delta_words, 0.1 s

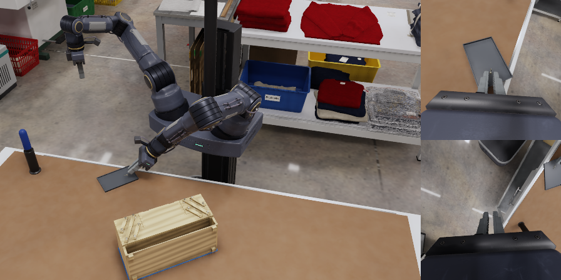R -540 875 1565, 0 100 0, 31 0 -95, 10. L -308 1151 1263, -70 71 -7, -11 -1 99, 10. Base. Camera 1186, 1 62 79, 100 -2 0

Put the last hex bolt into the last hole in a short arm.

R right 0 L left 12 down 5 near 1 cw 1 B500500500
